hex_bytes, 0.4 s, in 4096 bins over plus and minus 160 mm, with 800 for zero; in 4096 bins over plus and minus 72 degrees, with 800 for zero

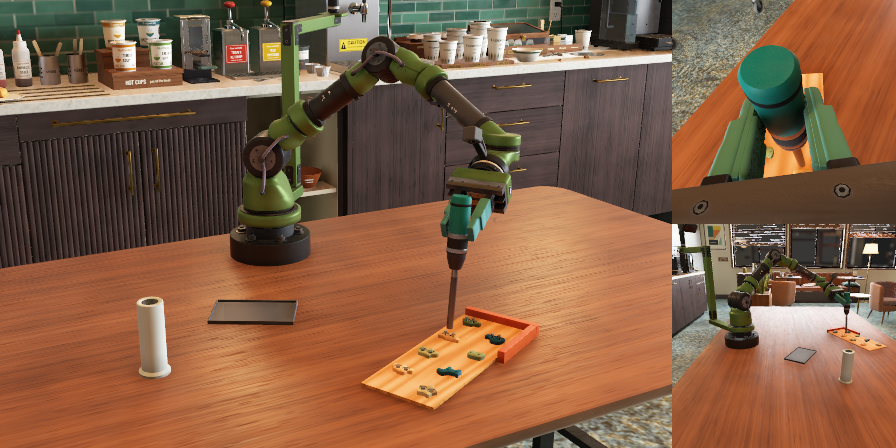R 192 411 1287, -43 42 -80, -88 -1 47, 32. Camera 605, 0 30 95, 100 0 0

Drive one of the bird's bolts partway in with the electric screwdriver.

8257FC84980D74481BFFF
